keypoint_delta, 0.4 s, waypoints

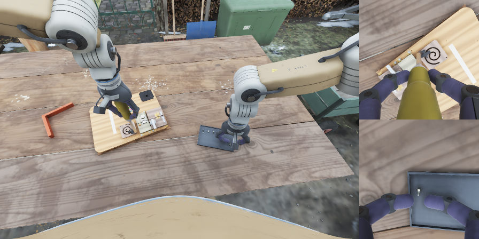R 207 569 255, 12 99 -4, -96 13 26, 12, tips 0 -15 130, 0 14 131. L -184 429 294, -1 100 -1, -98 -1 19, 21, tips 0 19 145, 0 -19 146. Base. Head 0 57. Camera 586, 0 84 54, 100 0 0

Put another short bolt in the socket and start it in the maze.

R500500500504499499496500501t500500500i500501500 L502500501513500497485500503t500470484i500543473 B500500500
